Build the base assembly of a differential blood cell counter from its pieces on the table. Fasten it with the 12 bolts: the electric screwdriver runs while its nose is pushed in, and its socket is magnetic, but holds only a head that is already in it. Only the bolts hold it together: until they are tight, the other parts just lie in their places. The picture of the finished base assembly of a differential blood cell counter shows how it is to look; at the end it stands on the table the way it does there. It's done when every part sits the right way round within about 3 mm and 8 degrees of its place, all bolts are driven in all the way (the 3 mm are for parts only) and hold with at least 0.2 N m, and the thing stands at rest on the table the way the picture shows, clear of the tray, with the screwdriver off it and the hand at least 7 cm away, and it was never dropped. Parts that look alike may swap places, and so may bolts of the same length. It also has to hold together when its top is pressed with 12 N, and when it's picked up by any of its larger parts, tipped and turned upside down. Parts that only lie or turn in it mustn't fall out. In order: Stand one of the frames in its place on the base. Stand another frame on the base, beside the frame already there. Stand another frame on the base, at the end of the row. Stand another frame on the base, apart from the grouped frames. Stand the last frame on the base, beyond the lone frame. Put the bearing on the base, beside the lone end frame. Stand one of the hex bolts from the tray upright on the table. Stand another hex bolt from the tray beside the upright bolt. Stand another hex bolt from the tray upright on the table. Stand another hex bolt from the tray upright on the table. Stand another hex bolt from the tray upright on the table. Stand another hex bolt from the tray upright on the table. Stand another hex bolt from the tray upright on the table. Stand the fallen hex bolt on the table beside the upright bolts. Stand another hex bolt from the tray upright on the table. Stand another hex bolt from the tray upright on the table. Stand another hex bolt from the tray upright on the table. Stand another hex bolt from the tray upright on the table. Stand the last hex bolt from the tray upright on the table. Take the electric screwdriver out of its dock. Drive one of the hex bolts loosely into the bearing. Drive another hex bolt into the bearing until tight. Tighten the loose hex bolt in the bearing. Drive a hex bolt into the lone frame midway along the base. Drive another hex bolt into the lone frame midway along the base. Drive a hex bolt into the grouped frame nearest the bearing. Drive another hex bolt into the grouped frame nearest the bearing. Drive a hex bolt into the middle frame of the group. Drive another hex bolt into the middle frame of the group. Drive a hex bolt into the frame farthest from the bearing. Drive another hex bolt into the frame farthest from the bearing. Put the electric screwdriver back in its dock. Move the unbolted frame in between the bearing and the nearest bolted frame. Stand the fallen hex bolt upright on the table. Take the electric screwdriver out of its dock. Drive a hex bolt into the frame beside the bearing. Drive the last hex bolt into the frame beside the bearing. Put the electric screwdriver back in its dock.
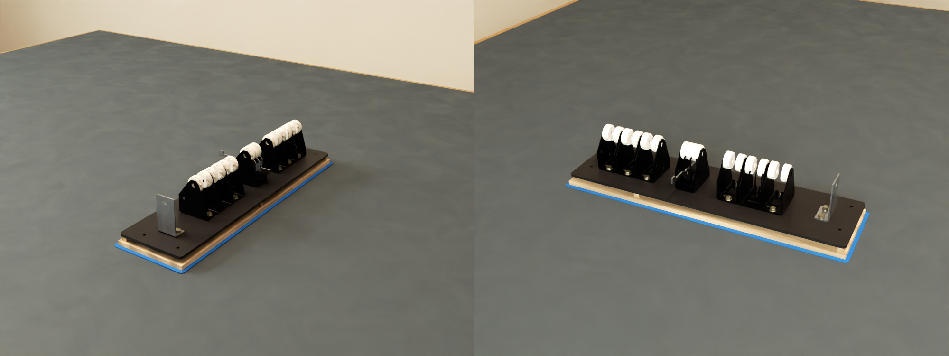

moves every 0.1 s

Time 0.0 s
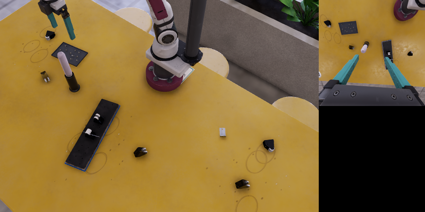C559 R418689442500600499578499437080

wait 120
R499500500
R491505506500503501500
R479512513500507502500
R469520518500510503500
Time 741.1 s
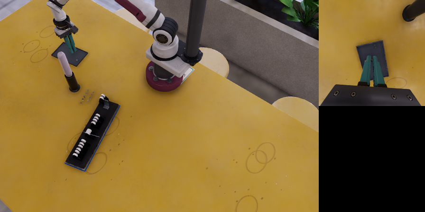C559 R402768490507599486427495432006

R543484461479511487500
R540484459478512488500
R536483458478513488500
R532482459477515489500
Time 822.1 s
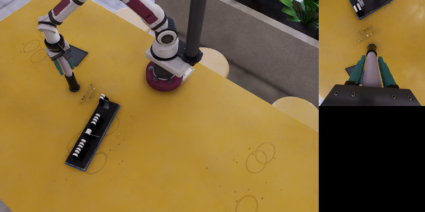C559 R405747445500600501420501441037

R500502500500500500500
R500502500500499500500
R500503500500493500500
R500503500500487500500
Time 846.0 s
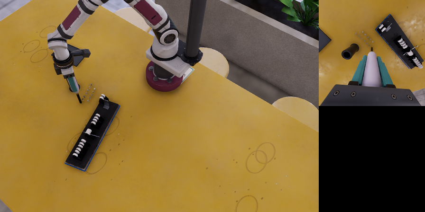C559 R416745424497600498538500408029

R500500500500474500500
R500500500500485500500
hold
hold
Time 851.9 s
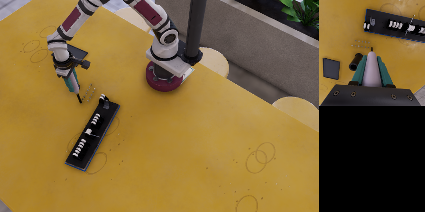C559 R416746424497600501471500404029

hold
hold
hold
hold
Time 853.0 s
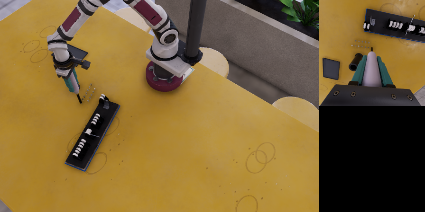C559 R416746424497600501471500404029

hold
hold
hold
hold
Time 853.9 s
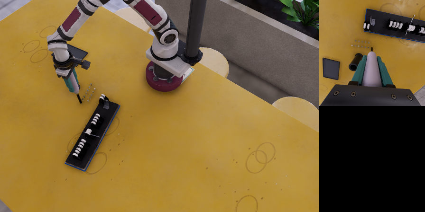C559 R416746424497600501471500404029

hold
hold
hold
hold
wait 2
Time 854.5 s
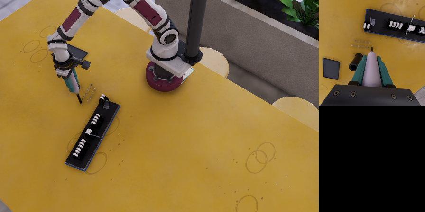C559 R416746424497600501471500404029

R500497500
R501493500
R504485499500501500500
R511479497500502500500
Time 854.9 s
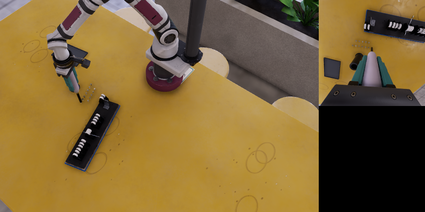C559 R417743424497600501471500404029

R524476493500503499500
R537476490499504498500
R544478490499504498500
R545482492500504498500
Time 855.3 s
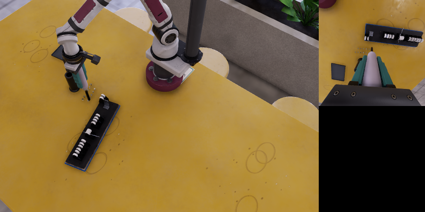C559 R429734420497600500466500406029

R536495495500503498500
R523508497500502498500
R511518499
R504521499500501499500
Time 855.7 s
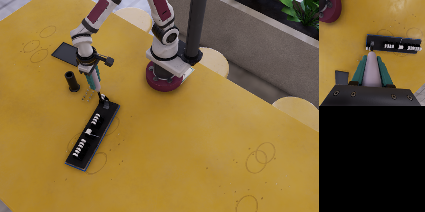C559 R440736419499600501463501407029

R500517500
R500509500
hold
R500500499
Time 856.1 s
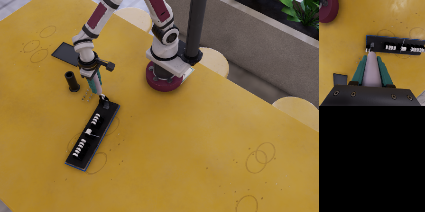C559 R440741419500600501463501407029

hold
hold
hold
hold
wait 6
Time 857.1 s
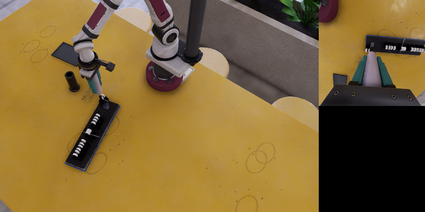C559 R440741419500600501463501407029

hold
hold
hold
hold
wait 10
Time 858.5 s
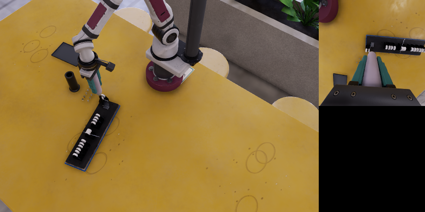C559 R440741419500600501463501407029

hold
hold
hold
hold
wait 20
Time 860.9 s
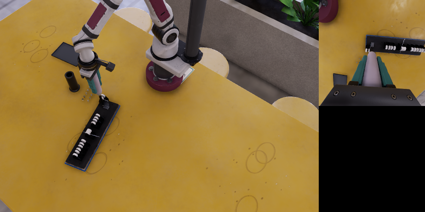C559 R440741419500600501463501407029

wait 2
R502500498
R505500496
R505500496
R502500498
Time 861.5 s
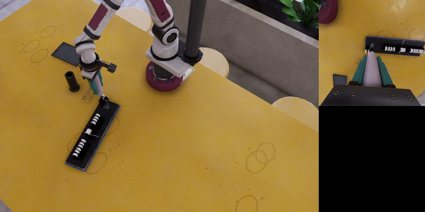C559 R441741418499600501463501407029

hold
hold
hold
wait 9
R500502499
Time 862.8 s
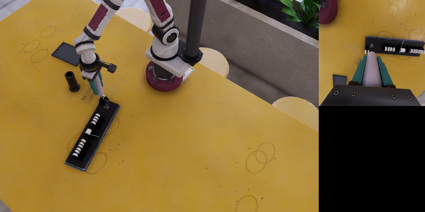C559 R441741418500600501463501407029

R500504499
R501503500
hold
hold
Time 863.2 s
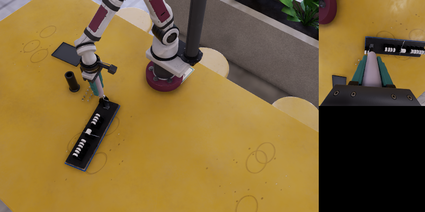C559 R442743417500600501463501407029

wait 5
R499500500
R499501500
R499501500
hold
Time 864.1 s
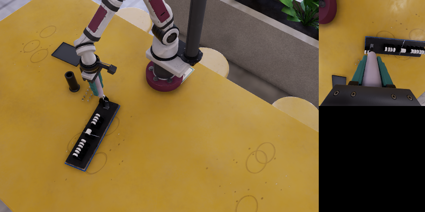C559 R441743417500600501463501407029

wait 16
R500502500
R500504500
R500505500
hold
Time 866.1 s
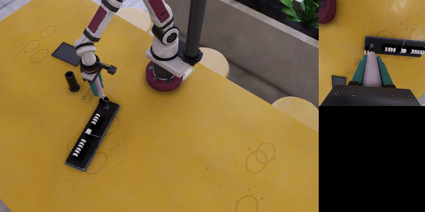C559 R441744417500600501463501407029

hold
hold
hold
hold
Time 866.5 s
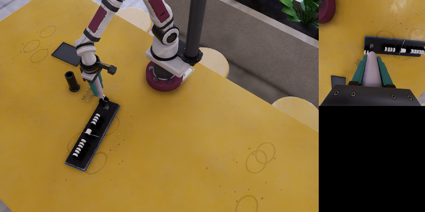C559 R441744417499600500463500407029

hold
hold
hold
hold
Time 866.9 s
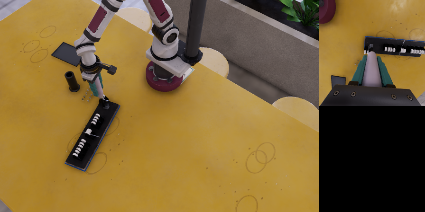C559 R441744417499600500463500407029

hold
hold
hold
hold
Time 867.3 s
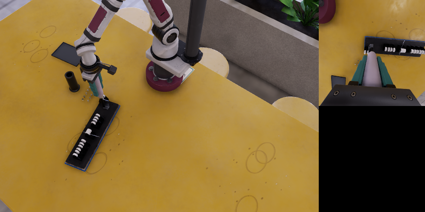C559 R441744417499600500463500407029

hold
R501501501
R501499501
hold
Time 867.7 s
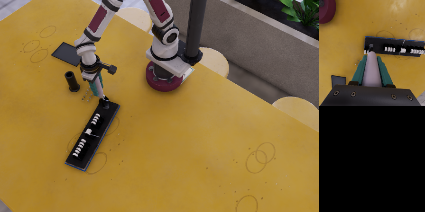C559 R441743417499600500463500407029

hold
hold
hold
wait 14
R500503501
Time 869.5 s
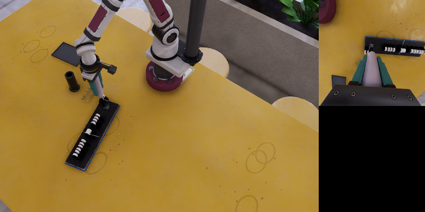C559 R441743417499600500463500407029

R501505501
R501505501
R500503500
hold
